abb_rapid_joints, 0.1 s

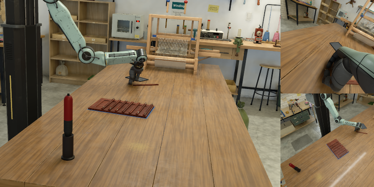R joints -25 26 72 38 -100 -70, 487 332 1, -19 -7 -98, -26 96 -2, 0, tips 23 42 129, 24 70 131, 8 52 89, -14 48 79. Torso joints 610. Base. Camera 1140 -1741 566, -26 93 -28, 96 29 7
MoveAbsJ [-25.2,25.8,72.0,37.6,-99.6,-70.1], vmax, fine, tool0;
g_MoveTo 0.0;
Set_thumb [22.6,42.4,129.0];
Set_index [24.2,70.0,130.9];
Set_middle [8.3,52.3,89.5];
Set_ring [-13.5,48.3,79.4];
Set_torso [610.5];
Set_base [0.0,0.0,0.0];

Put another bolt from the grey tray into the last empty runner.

MoveAbsJ [-25.4,26.3,71.1,37.5,-100.1,-71.5], vmax, fine, tool0;
g_MoveTo 0.3;
Set_thumb [22.7,42.4,129.0];
Set_index [24.1,70.0,130.9];
Set_middle [8.3,52.3,89.7];
Set_ring [-13.5,48.2,79.4];
Set_base [0.2,0.0,0.0];
